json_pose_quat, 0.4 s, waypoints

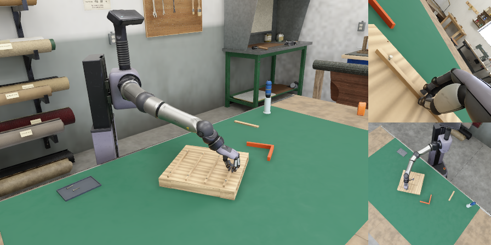R 459 -655 51, 6 3 -100, 87 -48 4, 0, tips 13 31 104, 20 43 105, 5 42 105, -8 34 52. Base. Camera 141 -1625 654, 13 92 -37, 99 -15 -4
{"arm": {"position": [0.459, -0.655, 0.051], "rotation": [0.005, 0.861, 0.508, 0.034], "gripper": 0.000, "thumb": [0.013, 0.031, 0.104], "index": [0.020, 0.043, 0.105], "middle": [0.005, 0.042, 0.105], "ring": [-0.008, 0.034, 0.052]}, "base": [0.000, 0.000, 0.000]}

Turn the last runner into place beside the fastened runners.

{"arm": {"position": [0.459, -0.656, 0.050], "thumb": [0.013, 0.030, 0.104], "index": [0.020, 0.045, 0.105], "middle": [0.005, 0.043, 0.105]}}
